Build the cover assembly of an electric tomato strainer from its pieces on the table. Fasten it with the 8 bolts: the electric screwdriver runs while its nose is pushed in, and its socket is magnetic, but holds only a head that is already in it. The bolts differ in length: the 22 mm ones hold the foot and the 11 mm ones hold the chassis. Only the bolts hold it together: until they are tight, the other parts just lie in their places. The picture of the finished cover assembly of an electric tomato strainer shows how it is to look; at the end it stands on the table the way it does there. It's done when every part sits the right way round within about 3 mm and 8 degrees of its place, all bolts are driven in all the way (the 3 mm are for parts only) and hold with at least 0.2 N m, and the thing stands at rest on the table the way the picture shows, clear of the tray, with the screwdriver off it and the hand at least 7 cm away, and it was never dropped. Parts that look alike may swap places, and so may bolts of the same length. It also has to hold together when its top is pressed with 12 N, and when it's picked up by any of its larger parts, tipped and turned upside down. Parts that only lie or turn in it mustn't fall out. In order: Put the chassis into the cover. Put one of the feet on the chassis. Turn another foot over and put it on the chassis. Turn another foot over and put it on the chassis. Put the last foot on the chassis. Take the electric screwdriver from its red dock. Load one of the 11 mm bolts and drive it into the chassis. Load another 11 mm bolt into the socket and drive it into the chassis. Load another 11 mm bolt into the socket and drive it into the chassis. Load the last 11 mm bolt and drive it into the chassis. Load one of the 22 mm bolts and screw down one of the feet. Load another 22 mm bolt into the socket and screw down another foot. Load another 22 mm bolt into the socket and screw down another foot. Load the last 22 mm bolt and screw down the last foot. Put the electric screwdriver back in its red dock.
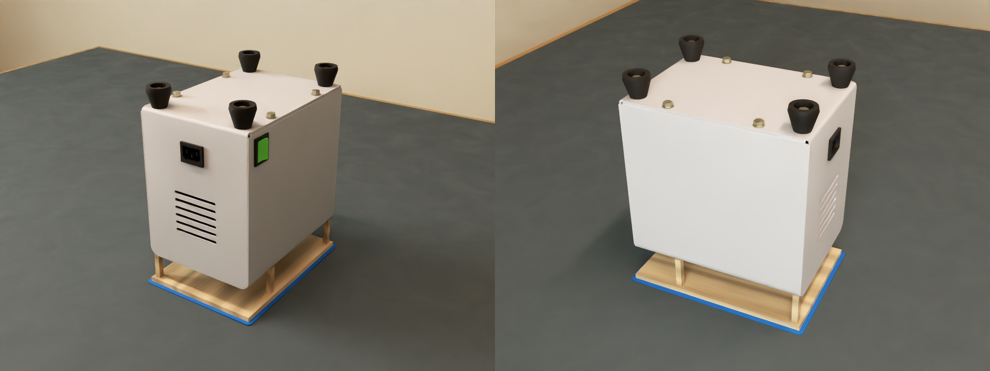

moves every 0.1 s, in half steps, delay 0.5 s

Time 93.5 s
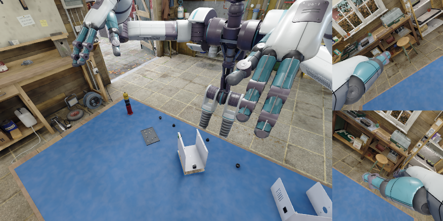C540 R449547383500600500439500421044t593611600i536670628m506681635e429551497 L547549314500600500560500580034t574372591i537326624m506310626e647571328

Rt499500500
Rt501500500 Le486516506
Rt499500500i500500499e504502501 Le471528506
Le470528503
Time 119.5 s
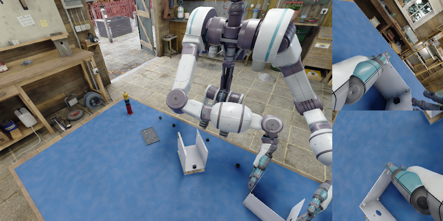C540 R609669323541539418436577505031t572628592i537673624m506685630e511630422 L625685322411514544541479589029t572372592i538329626m507316632e706653432

Ri501504496m501506494 Li498500500m500493493
Ri501508492m500510490 Li500492493
Ri501508492m500512489 Li501489491
Ri501507492m500506494 Li502489490
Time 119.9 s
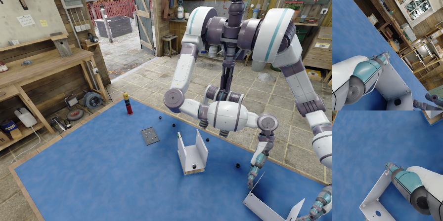C540 R607669326543537418438578503025t572628592i536668630m506679636e507630423 L627685320413513547544478587025t572372592i537336632m507318634e705652427

Rm500503497 Li501492491
Li501495494
hold
hold
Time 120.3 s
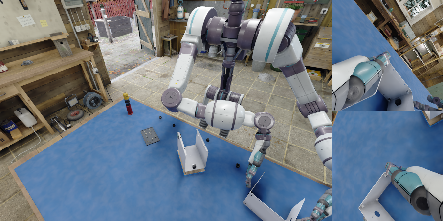C540 R606668328544535418439579501031t572628592i537673625m506687629e504629425 L628685319414513550546478586031t572372592i536331628m507310626e705652424

hold
hold
hold
hold
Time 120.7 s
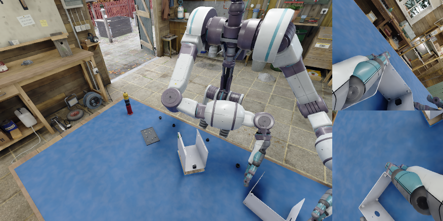C540 R606668328544535418439579501035t572628592i537677620m506689626e503629425 L628685319414513550546478586035t572372592i538323619m507310626e705652424

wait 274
R497488503 L503488497
R493466508 L507466490
R477450520 L524450478
R454450534 L546450466e526470470
R434464542 L564462455
R429482545 L571476449
R437494541 L565488453
R451496531 L549492465
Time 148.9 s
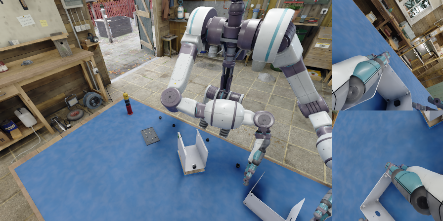C540 R605664329544535418439579501035t572628592i537677620m506689626e500627425 L629680317414513550546478586035t572372592i538323619m507310626e707649422

R471496520 L527496479
R489498509 L511498491
hold
hold
